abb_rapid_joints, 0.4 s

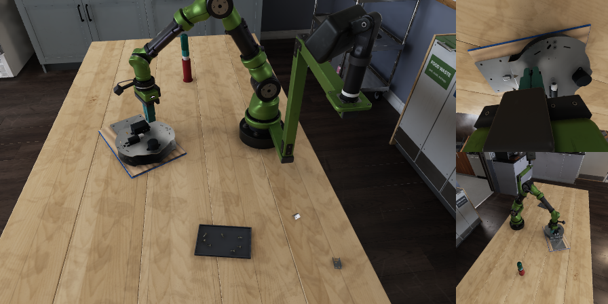R joints -4 24 -12 107 -8 58 124, 405 -35 94, 1 2 -100, -48 88 1, 6. Camera 250 957 765, -9 -75 -65, -99 13 0
MoveAbsJ [-3.9,23.6,-11.5,106.8,-7.7,57.8,124.4], vmax, fine, tool0;
g_MoveTo 6.0;

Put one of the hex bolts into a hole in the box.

MoveAbsJ [-3.7,25.4,-11.3,107.7,-6.1,54.6,124.8], vmax, fine, tool0;
g_MoveTo 0.0;
